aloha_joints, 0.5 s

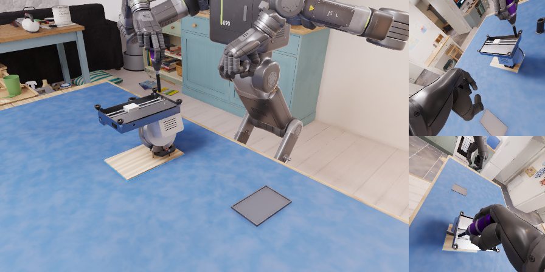R joints 65 25 -45 106 77 -89 -2, 427 -23 328, -3 2 -100, 34 94 1, 28, tips 14 27 124, 24 71 125, 7 70 125, -10 43 56, -22 41 51. L joints 69 80 -55 121 90 -67 6, 401 297 322, 0 0 -100, -82 57 0, 3, tips 18 -33 106, 18 -60 108, 7 -43 74, -10 -40 66, -22 -39 59. Torso joints 342. Base. Camera 1058 834 621, -62 -62 -49, -71 70 0
[1.203, 1.393, -0.961, 2.110, 1.574, -1.164, 0.099, 0.04, 0.018, -0.033, 0.106, 0.018, -0.060, 0.108, 0.007, -0.043, 0.074, -0.010, -0.040, 0.066, -0.022, -0.039, 0.059, 1.138, 0.440, -0.789, 1.858, 1.341, -1.552, -0.035, 0.29, 0.014, 0.027, 0.124, 0.024, 0.071, 0.125, 0.007, 0.070, 0.125, -0.010, 0.043, 0.056, -0.022, 0.041, 0.051, 0.342, 0.000, 0.000, 0.000]

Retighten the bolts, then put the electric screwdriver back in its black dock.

[1.203, 1.393, -0.961, 2.110, 1.575, -1.163, 0.099, 0.04, 0.017, -0.033, 0.107, 0.018, -0.060, 0.108, 0.006, -0.043, 0.074, -0.010, -0.040, 0.065, -0.021, -0.040, 0.060, 1.130, 0.401, -0.680, 1.736, 1.328, -1.395, -0.020, 0.13, 0.018, 0.061, 0.111, 0.022, 0.057, 0.121, 0.006, 0.053, 0.118, -0.010, 0.043, 0.055, -0.021, 0.041, 0.052, 0.342, 0.000, 0.000, 0.000]
